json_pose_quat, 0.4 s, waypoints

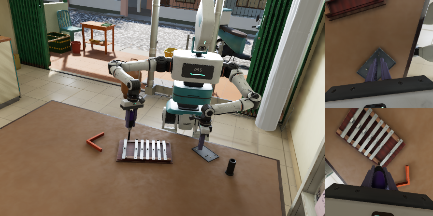R 412 -395 896, 5 -4 -100, 57 -82 7, 30. L 431 46 791, 0 0 -100, -100 3 0, 12. Base. Camera 1704 -251 1703, -89 3 -46, -2 100 9
{"right": {"position": [0.412, -0.395, 0.896], "rotation": [0.030, 0.953, 0.301, 0.019], "gripper": 0.030}, "left": {"position": [0.431, 0.046, 0.791], "rotation": [0.000, 0.696, -0.718, 0.002], "gripper": 0.012}, "base": [0.000, 0.000, 0.000]}

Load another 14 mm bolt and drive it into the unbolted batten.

{"right": {"position": [0.417, -0.405, 0.896], "rotation": [-0.021, 0.953, 0.303, 0.007], "gripper": 0.021}}
